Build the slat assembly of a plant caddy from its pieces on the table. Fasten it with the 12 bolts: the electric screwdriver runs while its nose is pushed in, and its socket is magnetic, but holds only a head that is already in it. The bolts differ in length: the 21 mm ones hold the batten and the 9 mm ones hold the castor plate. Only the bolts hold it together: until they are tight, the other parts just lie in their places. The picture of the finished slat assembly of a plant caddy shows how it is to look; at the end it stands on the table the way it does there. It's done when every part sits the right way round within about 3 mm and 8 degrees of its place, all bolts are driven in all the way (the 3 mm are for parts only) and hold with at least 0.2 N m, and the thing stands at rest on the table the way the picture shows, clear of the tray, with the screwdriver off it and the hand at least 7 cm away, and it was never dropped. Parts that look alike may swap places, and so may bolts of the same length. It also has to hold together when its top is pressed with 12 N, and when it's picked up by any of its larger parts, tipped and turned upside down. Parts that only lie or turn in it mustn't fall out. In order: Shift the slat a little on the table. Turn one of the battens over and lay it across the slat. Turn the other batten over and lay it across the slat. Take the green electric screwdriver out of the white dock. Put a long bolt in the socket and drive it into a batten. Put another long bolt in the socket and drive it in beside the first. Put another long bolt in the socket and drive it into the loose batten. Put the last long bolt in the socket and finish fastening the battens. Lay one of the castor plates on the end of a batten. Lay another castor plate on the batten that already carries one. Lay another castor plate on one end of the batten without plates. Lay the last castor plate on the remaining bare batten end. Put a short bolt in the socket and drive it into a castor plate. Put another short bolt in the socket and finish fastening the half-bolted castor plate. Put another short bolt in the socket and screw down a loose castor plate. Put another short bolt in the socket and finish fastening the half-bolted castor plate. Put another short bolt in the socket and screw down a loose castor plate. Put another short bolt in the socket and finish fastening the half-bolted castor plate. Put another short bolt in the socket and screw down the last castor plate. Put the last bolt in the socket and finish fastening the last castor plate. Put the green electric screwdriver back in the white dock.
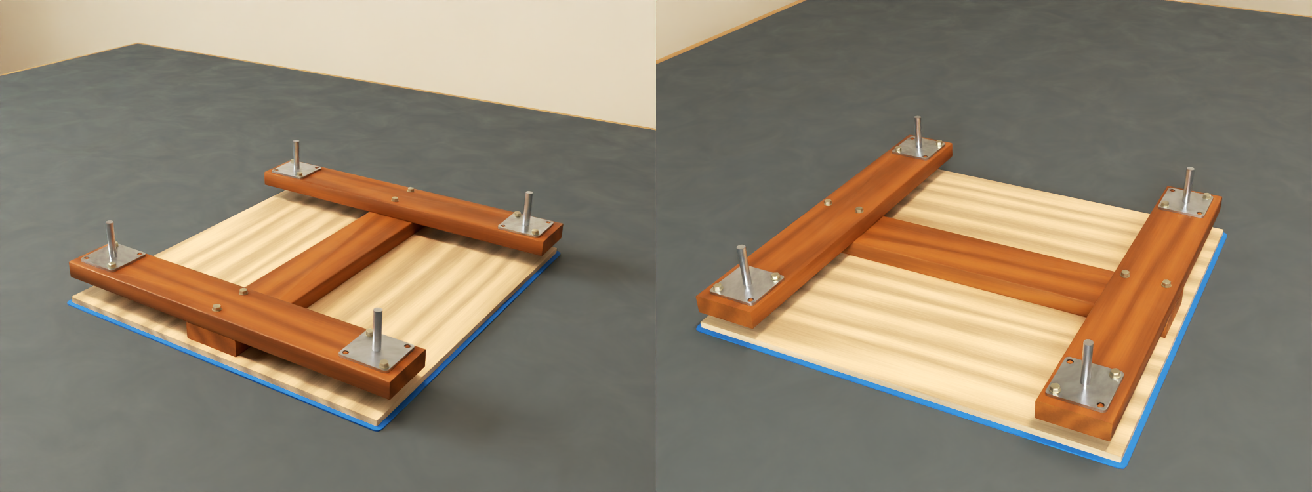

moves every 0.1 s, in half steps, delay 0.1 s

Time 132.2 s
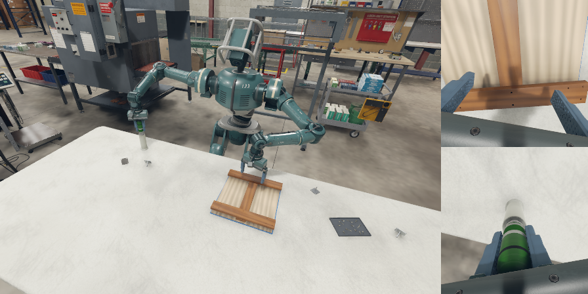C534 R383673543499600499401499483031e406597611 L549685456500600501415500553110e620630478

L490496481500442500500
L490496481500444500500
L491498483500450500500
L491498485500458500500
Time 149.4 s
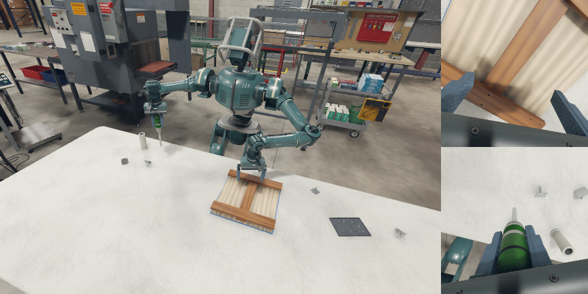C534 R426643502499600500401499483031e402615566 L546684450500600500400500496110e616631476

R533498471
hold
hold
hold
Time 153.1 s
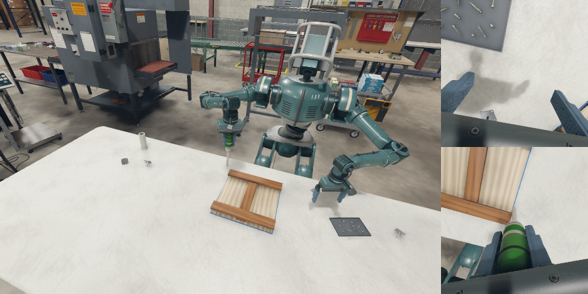C534 R520643465499600500401499483031e491614530 L634684417500600500400500496110e704631443

B500528500
B500526500
B500524500
B500522500
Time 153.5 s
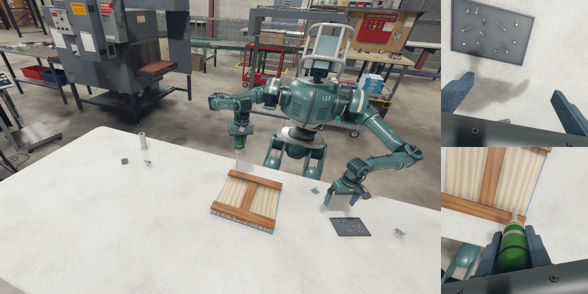C534 R531643461499600500401499483031e502614526 L645684413500600500400500496110e715631439

B500520500
B500518499
B500515499
B500511500
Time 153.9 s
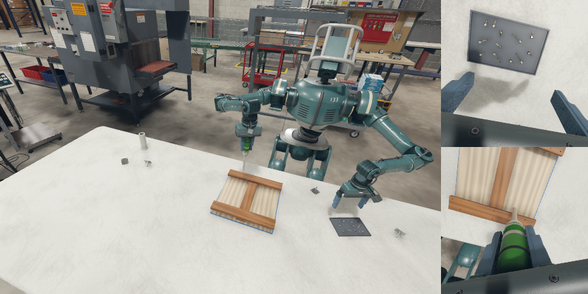C534 R539643458499600500401499483031e510614523 L653684410500600500400500497110e723631436

B500509501
B500506500
B500503500
hold
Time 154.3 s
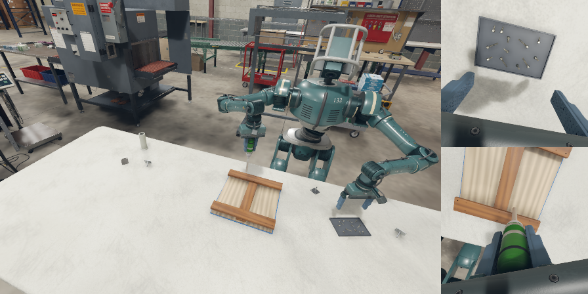C534 R541643457499600500401499483031e513614522 L655684410500600500400500496110e725631435

hold
hold
hold
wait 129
L500500500500498500460
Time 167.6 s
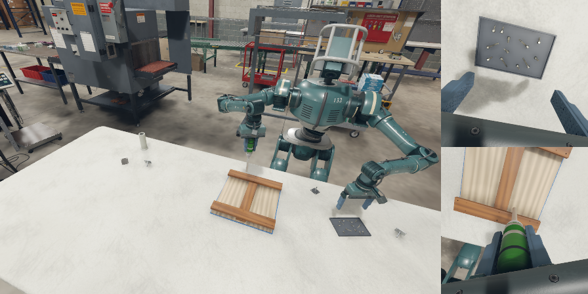C534 R541643457499600500401499483031e512614522 L655684410500600500400500496110e725631436

L498506496500486500460
L495510492500470500460
L493514489500458500460
L493518487500450500460
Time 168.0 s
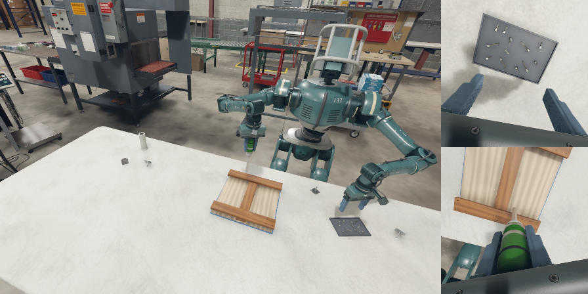C534 R541643457499600500401499483031e512614522 L654686408500600501403500476077e724633435

L493518483500446500460
L491518485500446500460
L493518485498448500460
L493518487498454500460
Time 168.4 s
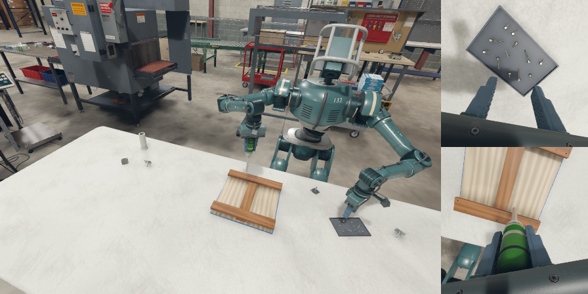C534 R541643457499600500401499483031e512614522 L652690405500600500421500439041e720636436

L495516492500468500468
L498514496500482500500
L500514498
L500516500
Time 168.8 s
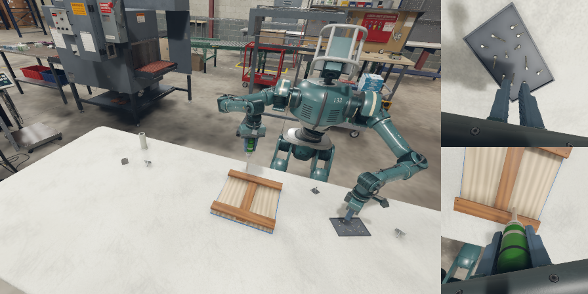C534 R541643457499600500401499483031e512614522 L652694404500600500432500427008e719639436

L500518502
L500516502
L500510500
Le502494498
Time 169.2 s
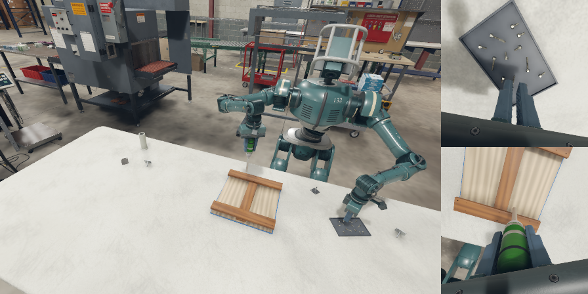C534 R541643457499600500401499483031e512614522 L651697404500600500432500427008e718640437

hold
hold
hold
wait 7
L498512502
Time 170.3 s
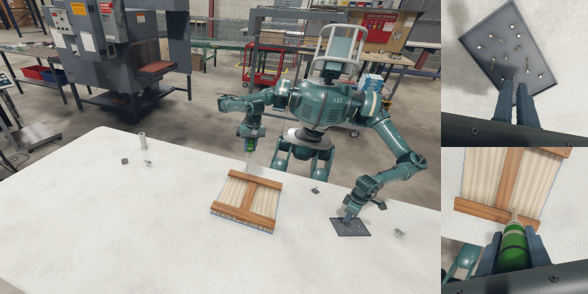C534 R541643457499600500401499483031e512614522 L651697404500600500432500427008e719639436

L496526506
L496530506
L496524504500498502500
L496520504
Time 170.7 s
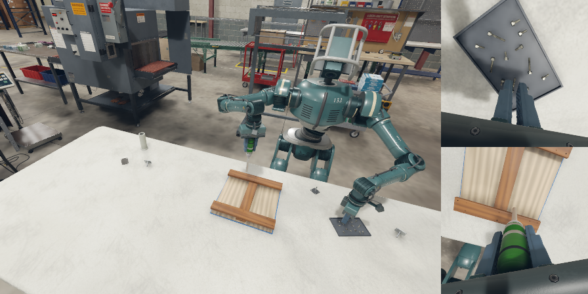C534 R541643457499600500401499483031e512614522 L651702405500600500432500427008e718641437

L498516502500500500500
L500512500
L500510500
L500508500
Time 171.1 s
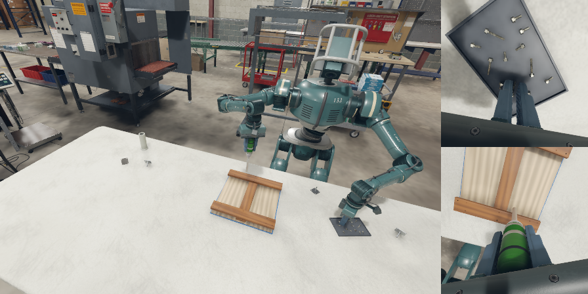C534 R541643457499600500401499483031e512614522 L650706405500600500432500426008e717643438

hold
hold
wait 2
L500502500500500500492
hold
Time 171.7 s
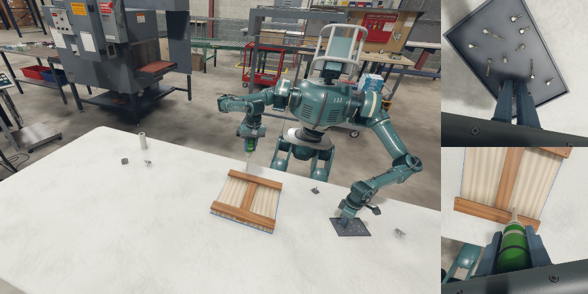C534 R541643457499600500401499483031e512614522 L650706405500600500432500426003e717643438

hold
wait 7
L500500500
L500486500
L498466502
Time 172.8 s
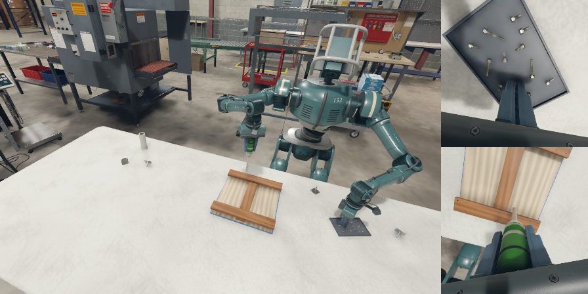C534 R541643457499600500401499483031e512614522 L650706405500600501432500426002e717642438

L483452511505494514500
L466448521511488535500
L457452528516484548500
L453456532520482552500e542506524
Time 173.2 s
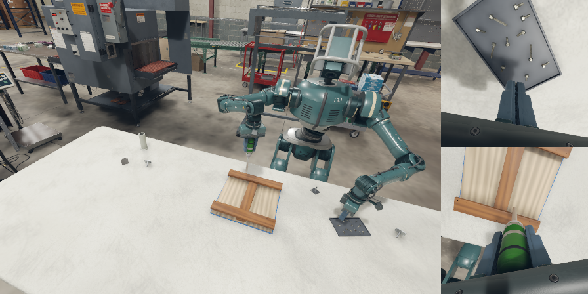C534 R541643457500600500401499483031e512614522 L645696408482598505438493422002e723642440

L449458534521484554500
L449460536523484554500
L449466536525484554500
L449468536527486555500
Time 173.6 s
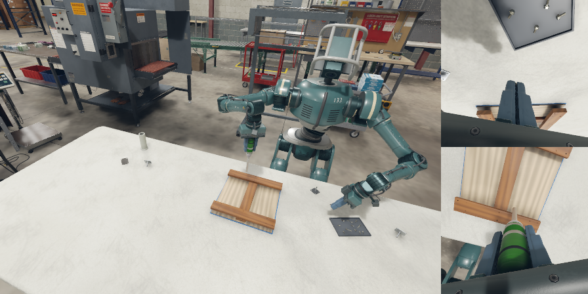C534 R541643457500600499401499483031e512614522 L632685417439577517456485412002e730646446

L451472536530488553500
L453474536530488553500
L455478536530490553500
L455480534532492551500
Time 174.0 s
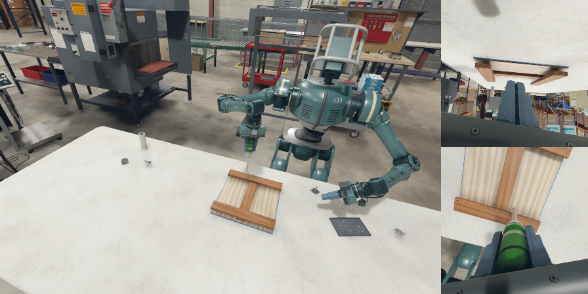C534 R541643457500600500401499483031e512614522 L623680424415547524468490406002e730656456

L461484529528494547500
L470488524523496540500
L481492516516498525500
hold
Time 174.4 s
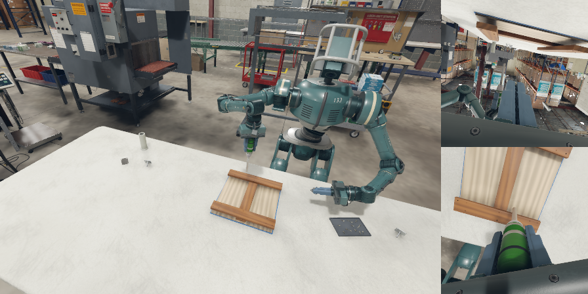C534 R541643457499600500401499483031e512614522 L615677430404512526474499404002e724667465

hold
hold
hold
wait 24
R504498498 L498500502
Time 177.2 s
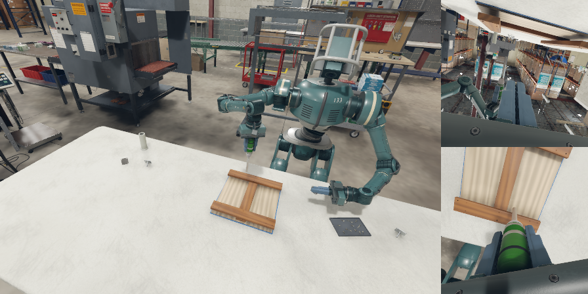C534 R541643457499600500401499483031e512614522 L615676430404510526474500404002e724667465

R523494492e503488486 L488502505
R546490484e506472472 L475502506
R570486474e512460453 L471504506e485508493
R589484465e521452440 L473504508
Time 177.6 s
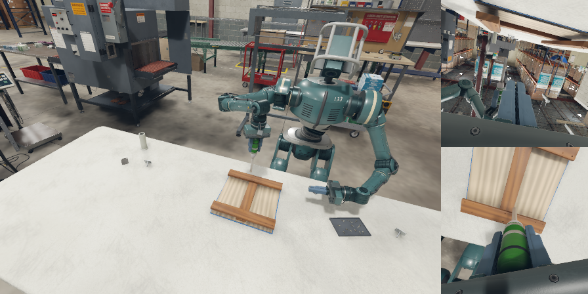C534 R551642454499600500401499483031e514608516 L610677431404510526474500404002e721667464

R596480462e530456430 L479500506e488508495
R596480462 L483500507
R596482462e547482424 L486502505
R598480460e552462428 L488498503
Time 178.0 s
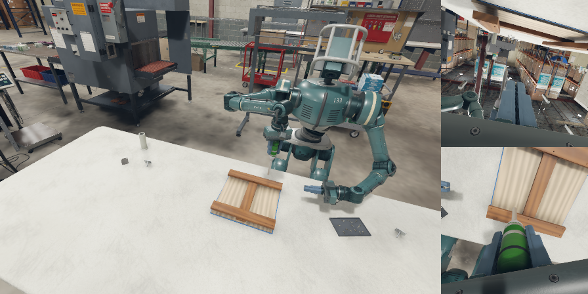C534 R572638445499600500401499483031e523601499 L606677433404510526474500404002e719669463

R598488462498500500500 L494500503
R596492462e560480435
R596498462 L500502500
R591498464
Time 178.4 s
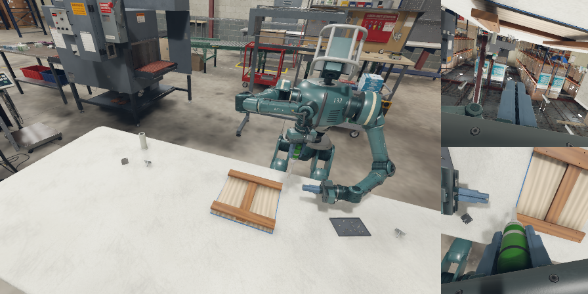C534 R594636436499600499401499483031e537596484 L605677433404510526474500404002e718669463

R575500472
R554502481
R529510488
R510516495
